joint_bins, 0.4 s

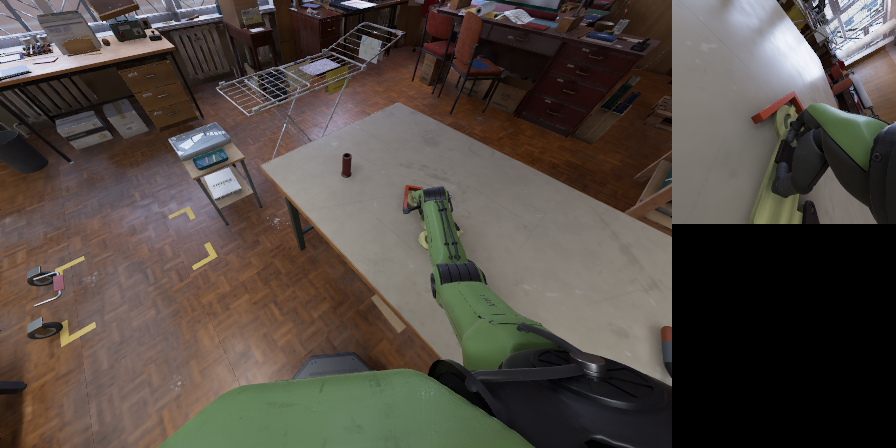R joints 34 18 53 -50 -7, 648 -391 767, -3 -32 -95, 100 -8 0, 20, tips 15 22 107, 18 69 107, 6 45 63, -10 43 55. Torso joints 702. Base. Head -5 54. Camera 121 -7 1448, 59 -5 -81, -9 -100 0

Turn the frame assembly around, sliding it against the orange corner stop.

128 128 129 128 128 61 126 113 132 126 141 133 128 128 128 128 128 128 128 128 128 128 128 128
